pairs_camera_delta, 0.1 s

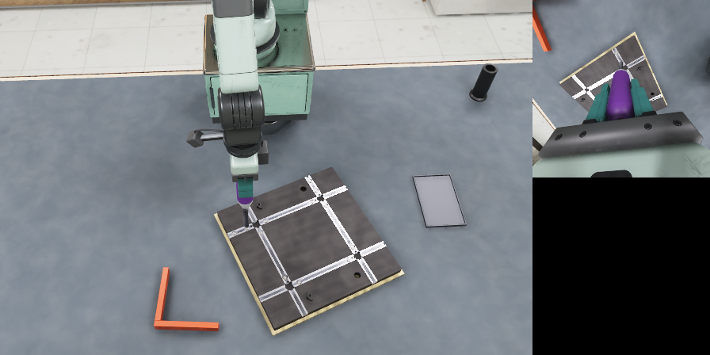R -43 12 1062, 0 58 81, -9 -81 58, 34. Camera 1071, 0 -58 -81

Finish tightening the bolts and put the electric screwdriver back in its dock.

position x=+1 y=+3 z=+5 rotation rx=-0.1 ry=+0.0 rz=+0.0 grip=-9
